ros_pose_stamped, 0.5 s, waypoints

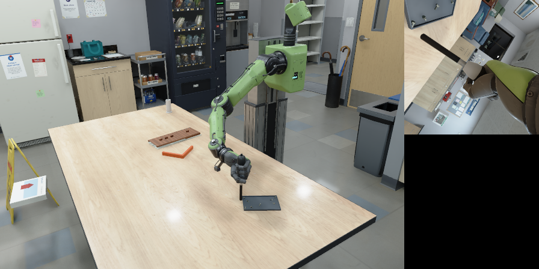R 521 -679 177, 76 -64 -5, 64 77 -3, 0, tips 35 64 102, 20 38 68, 5 37 67, -9 34 62. Base. Camera 1298 -1264 778, -80 45 -40, 50 86 -4
pose: {position: {x: 0.5208, y: -0.6785, z: 0.1773}, orientation: {x: 0.237, y: 0.685, z: -0.246, w: 0.643}}
gripper: {position: 0.0000}
thumb: {thumb_x: 0.0347, thumb_y: 0.0637, thumb_z: 0.1024}
index: {index_x: 0.0200, index_y: 0.0378, index_z: 0.0678}
middle: {middle_x: 0.0053, middle_y: 0.0371, middle_z: 0.0672}
ring: {ring_x: -0.0093, ring_y: 0.0336, ring_z: 0.0618}
base: {forward: 0.0000, left: 0.0000, turn_left: 0.000}

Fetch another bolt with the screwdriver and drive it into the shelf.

pose: {position: {x: 0.5219, y: -0.6786, z: 0.1667}, orientation: {x: 0.245, y: 0.679, z: -0.253, w: 0.645}}
thumb: {thumb_x: 0.0342, thumb_y: 0.0650, thumb_z: 0.1016}
index: {index_x: 0.0205, index_y: 0.0448, index_z: 0.0578}
middle: {middle_x: 0.0061, middle_y: 0.0461, middle_z: 0.0572}
ring: {ring_x: -0.0101, ring_y: 0.0434, ring_z: 0.0545}
base: {forward: 0.0001, left: 0.0000, turn_left: -0.001}
